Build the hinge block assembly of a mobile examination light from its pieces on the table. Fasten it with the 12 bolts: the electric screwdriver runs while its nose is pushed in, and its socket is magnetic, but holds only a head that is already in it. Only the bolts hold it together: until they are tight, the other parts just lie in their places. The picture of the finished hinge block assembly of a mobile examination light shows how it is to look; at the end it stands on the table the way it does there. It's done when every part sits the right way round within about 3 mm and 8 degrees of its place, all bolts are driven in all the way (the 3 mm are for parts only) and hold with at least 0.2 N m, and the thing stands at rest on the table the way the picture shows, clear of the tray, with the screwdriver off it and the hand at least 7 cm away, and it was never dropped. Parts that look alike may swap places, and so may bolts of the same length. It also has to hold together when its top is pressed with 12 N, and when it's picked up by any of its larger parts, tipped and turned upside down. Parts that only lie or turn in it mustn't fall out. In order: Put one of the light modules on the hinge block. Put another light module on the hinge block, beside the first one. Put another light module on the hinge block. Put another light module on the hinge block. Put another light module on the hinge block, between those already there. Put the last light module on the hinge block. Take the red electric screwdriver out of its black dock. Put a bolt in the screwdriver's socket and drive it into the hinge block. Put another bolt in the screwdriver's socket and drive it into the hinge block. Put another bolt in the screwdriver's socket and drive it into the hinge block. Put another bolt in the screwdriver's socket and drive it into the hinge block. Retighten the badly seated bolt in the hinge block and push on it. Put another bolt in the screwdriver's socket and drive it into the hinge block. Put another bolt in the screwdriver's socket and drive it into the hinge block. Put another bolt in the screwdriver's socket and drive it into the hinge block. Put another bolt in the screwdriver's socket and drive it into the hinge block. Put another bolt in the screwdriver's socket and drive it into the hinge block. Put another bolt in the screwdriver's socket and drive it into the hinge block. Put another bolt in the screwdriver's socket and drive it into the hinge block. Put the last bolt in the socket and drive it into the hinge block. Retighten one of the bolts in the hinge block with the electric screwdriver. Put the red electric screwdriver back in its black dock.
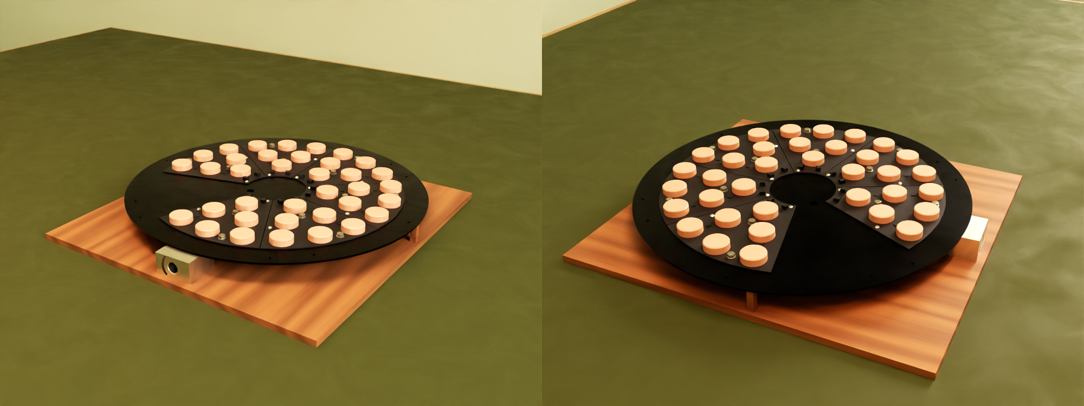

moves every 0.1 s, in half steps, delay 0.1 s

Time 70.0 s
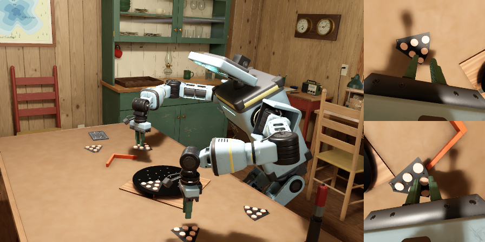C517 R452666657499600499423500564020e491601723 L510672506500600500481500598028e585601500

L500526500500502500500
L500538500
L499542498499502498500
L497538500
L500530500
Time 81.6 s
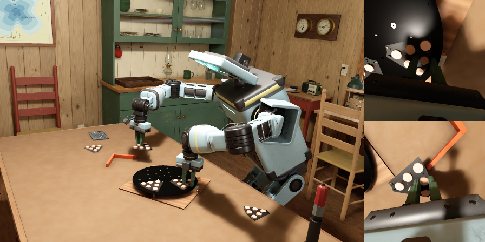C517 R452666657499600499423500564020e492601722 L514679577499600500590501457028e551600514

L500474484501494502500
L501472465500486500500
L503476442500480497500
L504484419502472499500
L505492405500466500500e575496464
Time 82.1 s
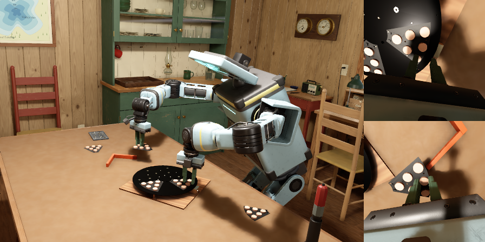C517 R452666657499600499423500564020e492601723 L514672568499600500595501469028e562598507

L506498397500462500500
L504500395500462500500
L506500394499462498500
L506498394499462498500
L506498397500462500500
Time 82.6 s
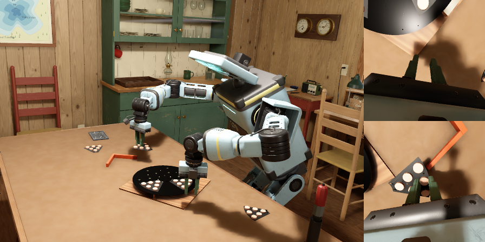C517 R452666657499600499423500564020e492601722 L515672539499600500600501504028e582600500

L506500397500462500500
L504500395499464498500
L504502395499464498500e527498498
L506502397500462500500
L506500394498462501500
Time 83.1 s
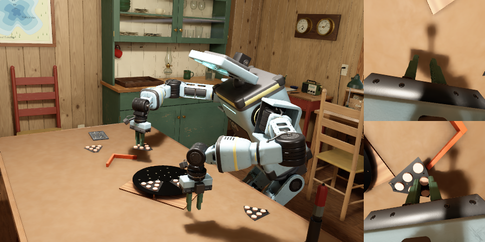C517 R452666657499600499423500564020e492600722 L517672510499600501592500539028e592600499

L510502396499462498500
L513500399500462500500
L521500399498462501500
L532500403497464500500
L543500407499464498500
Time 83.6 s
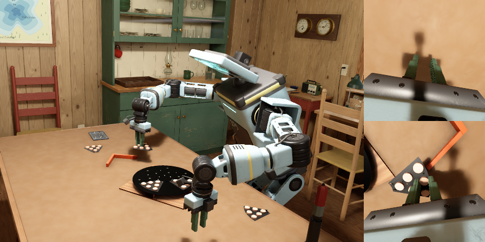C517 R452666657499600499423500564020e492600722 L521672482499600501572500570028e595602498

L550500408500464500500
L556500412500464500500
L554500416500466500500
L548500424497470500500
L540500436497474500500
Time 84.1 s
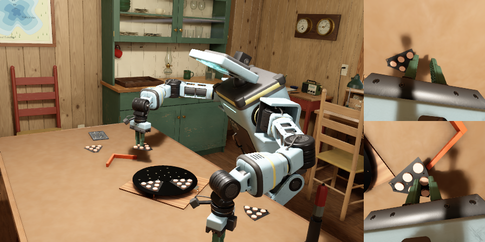C517 R452666657499600499423500564020e492600722 L535672457500600501544499590028e598603498

L528500457500482500500
L517500474500490500500
L506500489499496498500
hold
hold
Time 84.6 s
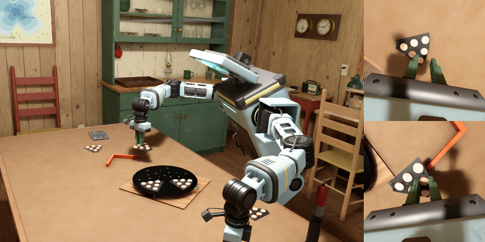C517 R452666657499600499423500564020e492600722 L540672449500600500533500594028e597603498

hold
hold
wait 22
L500506500
L500514500
L500526500
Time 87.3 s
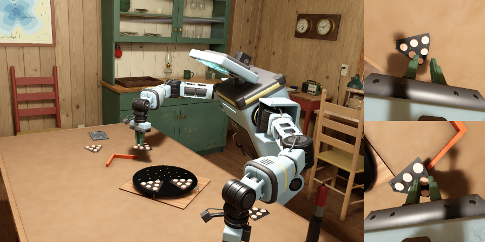C517 R452666657499600499423500564020e492600722 L540673449500600500533500594028e596603498

L500538500
L502542499
L502540499
L500530500
L500522500498502501500
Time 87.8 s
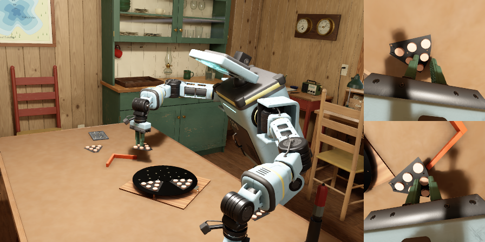C517 R452666657499600499423500564020e492600722 L540683449500600500533500594028e594606499

L500514500
L500508500500500500500
hold
L500502500
L500500500500500500472
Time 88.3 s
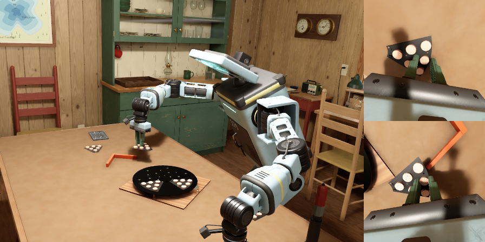C517 R452666657499600499423500564020e492600722 L540686448500600500534500594028e593607499

L500500500
hold
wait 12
L500498500
L498494501
L500482500
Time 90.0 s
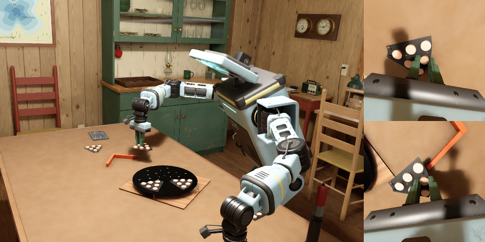C517 R452666657499600499423500564020e492600722 L540685449500600500534500594020e593607499

L500470500
L497458508
L489454520
L476456537
L467466553500498500500
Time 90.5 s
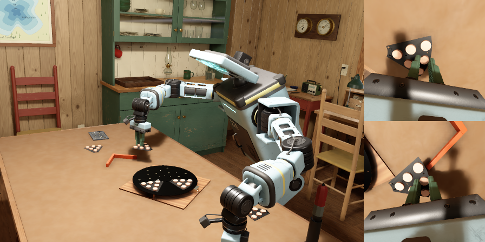C517 R452666657499600499423500564020e492600722 L538675452500600500534500594020e598604498

L457480569
L451492580502498499500
L447498586502498499500
L447500586501498502500
L447500586501498502500e474494501
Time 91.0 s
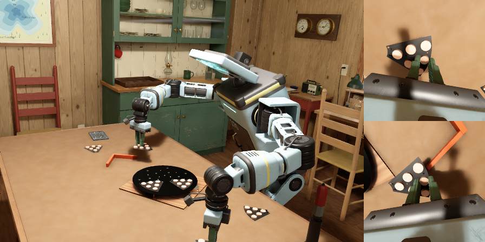C517 R452666657499600499423500564020e492600722 L526671472500600500532500595020e596603498

L447500586
L452498587500498500500
L457500591
L465498591500498500500
L474498595503496500500e471494504
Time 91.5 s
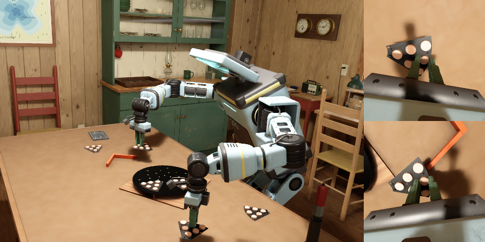C517 R452666657499600499423500564020e492599722 L513671497500600499530501595020e588603499

L481498596
L483498600500498500500
L485498598500498500500
L485498598e460496509
L485500598502498499500
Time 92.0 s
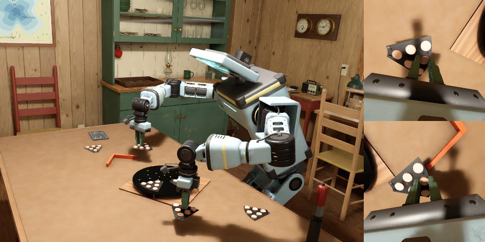C517 R452666657499600499423500564020e492600722 L508671524500600499528501596020e579602501

L485498598
L486498600500498500500
L486500600e440496523
L485500601501498502500
L486498600
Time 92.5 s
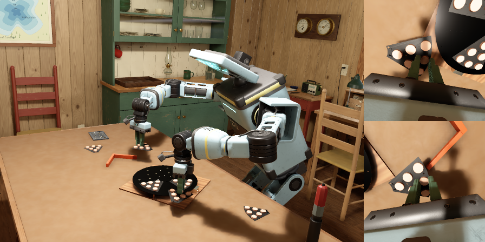C517 R452666656499600499423500564020e492600722 L504671551500600499526501597020e562602507

L486500600500498500500
L485500598500496500500e430500545
L485498598
L485498598
L486500600502498499500
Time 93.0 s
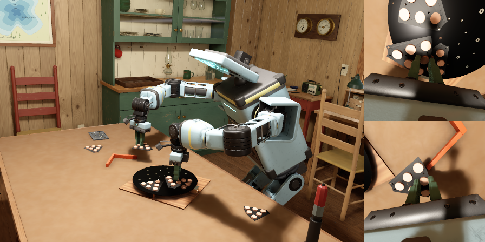C517 R452666657499600499423500564020e492600722 L500670579500600499524501597020e544603520

L486500600e436500564
L485500598501498502500
L485498595
L487502588500498500500
L488512577500498500500
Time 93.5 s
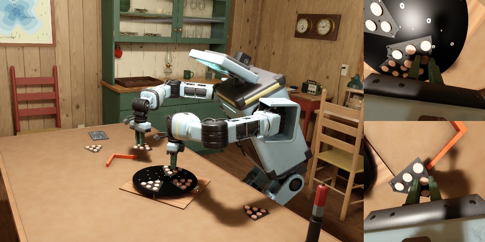C517 R452666657499600499423500564020e492600722 L496670606500600500522500598020e528604539

L491518556
L493522535
L498520515
L500516506
L500508500
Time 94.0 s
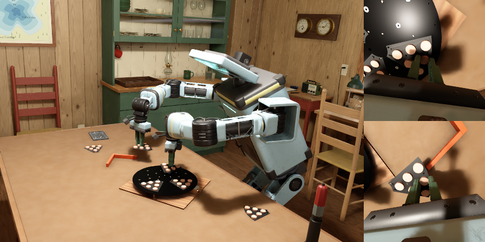C517 R452666657499600499423500564020e492600722 L494675617500600500521500598020e524607547

hold
hold
hold
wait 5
L500502500500498500500
L500504500
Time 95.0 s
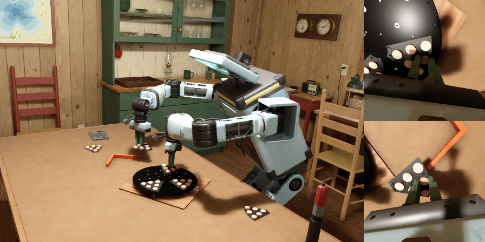C517 R452666657499600499423500564020e492600722 L494676617500600500521500598020e524608547

L500506500
L500508503503500500500
L500508503
L500508500
L500508500
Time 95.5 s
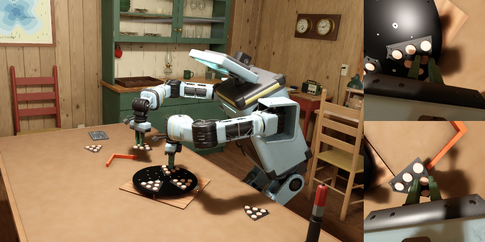C517 R452666657499600499423500564020e492600722 L494678617500600501520499598020e524609547

L500506500
L500504500
hold
L500502500500498500515
L501502502500500500508
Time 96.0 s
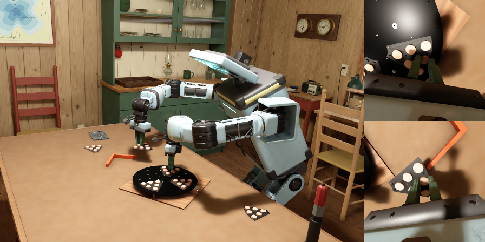C517 R452666657499600499423500564020e492600722 L494679617500600500520500598021e524609547

L501502502502500499500
L500500500
hold
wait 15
L500498500
R497502500 L500496500
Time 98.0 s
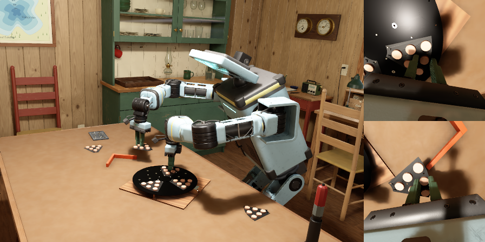C517 R452666657499600499423500564020e492600722 L494679617500600501520499598028e524610547

R496502498 L500488497500498500500e500486497
L501480492500496500500
R499500498500498500500 L503476476500490500500
L507474459500480500500
L509478437500468500500
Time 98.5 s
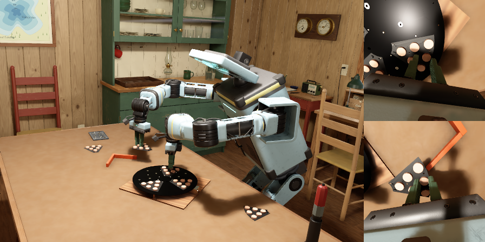C517 R451667656499600499423500563020e492600722 L495674614500600501514499599028e526606542

L511488416500458500500
L514496403499452498500
L514498397499450498500
L514500397499450498500e561492430
L516502396499450498500
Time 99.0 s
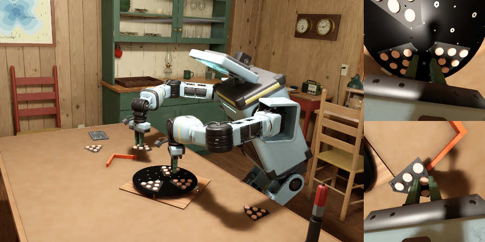C517 R451667656499600499423500563020e492600722 L498672589500600500472500596028e541604523

L516500396500450500500
L517500398500450500500
L517502398499450498500e571494454
R500502500 L516500396499450498500
L512500404499452498500
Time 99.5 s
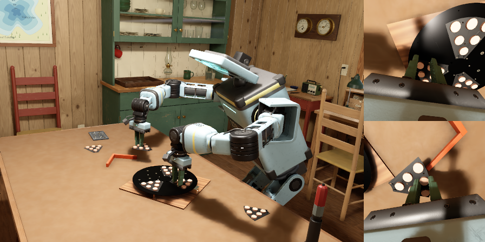C517 R451666656499600499423500563020e492599721 L502672560500600500431500572028e560603508

L514504419499458498500
L509500437498468501500
L506500458500480500500
L503500479500490500500
hold
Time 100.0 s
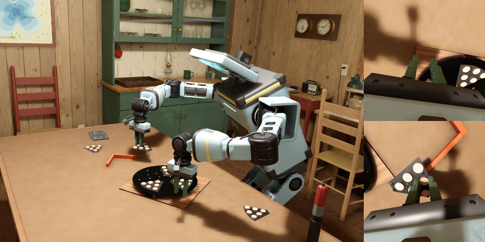C517 R451667656499600499423500563020e492600721 L505672543501600500412501547028e570604504

hold
hold
hold
B500499502
B501495512
B503489528
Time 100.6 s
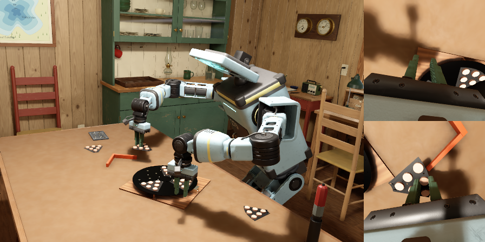C517 R451667655499600499422500562020e490600721 L506672541500600500411500546028e572604504

B504483544
B505477557
L500498500 B506475563
B507474565
B507476561
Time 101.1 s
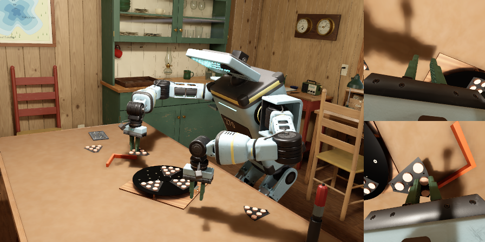C517 R447667633500600499410500544020e471600706 L525672534500600500403500526028e597604511

B505480551
B503485538
B502491522
B501496510
B499495514
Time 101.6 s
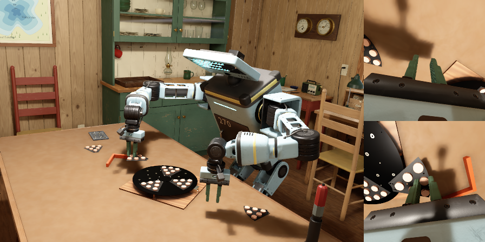C517 R446667620500600499405500533020e462600695 L536672532500600500401500514028e610604518

B498489530
B498481547
B497476559
B497473565
B497473565
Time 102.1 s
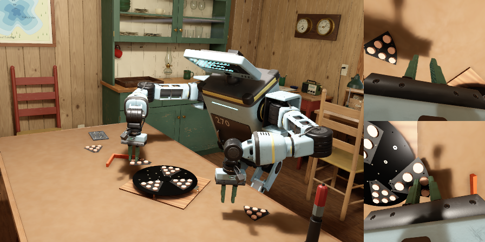C517 R452667603500600499401500515020e453600680 L556672533501600500400501495028e632604533

B498476559
B498481549
B499486535
B499493518
hold
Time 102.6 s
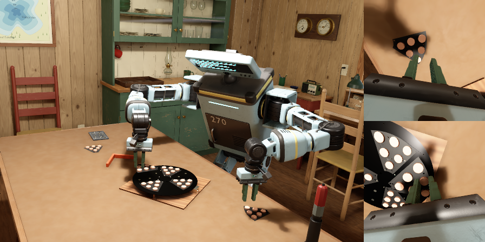C517 R459667590500600499400500499020e448600666 L573672537500600500402500479028e648604550

hold
hold
hold
hold
hold
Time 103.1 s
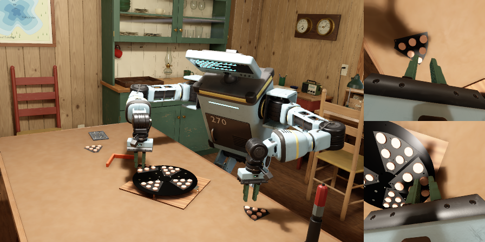C517 R459667590500600499400500499020e448600666 L573672537501600500402501480028e648604549

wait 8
R502506499
R503514500
R503522500
R504526499
R503530497
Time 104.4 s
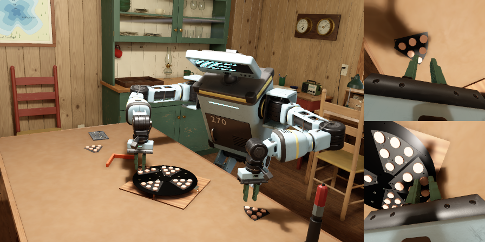C517 R459670590500600499400500499020e449602665 L573672537501600500402501480028e648604549

R502530499
R503522500
R502512499
R500506500
hold
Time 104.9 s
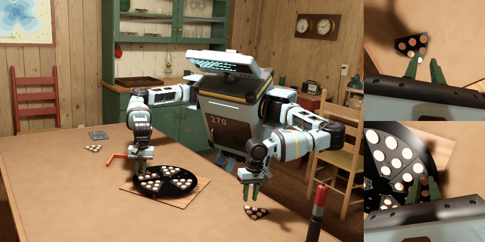C517 R460676589500600499400500499020e449605665 L573672537501600500402501480028e648604549

hold
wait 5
R500502500
R500504500501498502500
R501508502
R503508500
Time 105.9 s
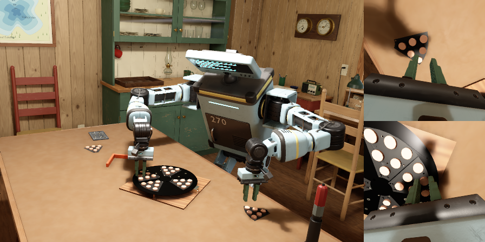C517 R460677590500600499400500498020e449605664 L573672537501600500402501480028e648604549

R503508500
R500508500
R500506500
R500506500
hold
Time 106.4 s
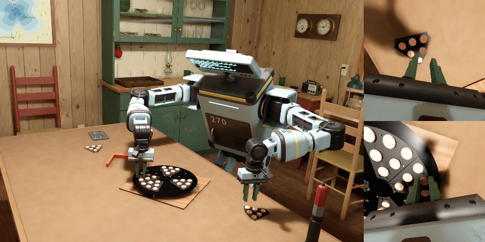C517 R460678590500600499400500498020e449606664 L573672537500600500402501480028e648604549

R500506500500500503514
R498504501500500503508
hold
hold
hold
hold
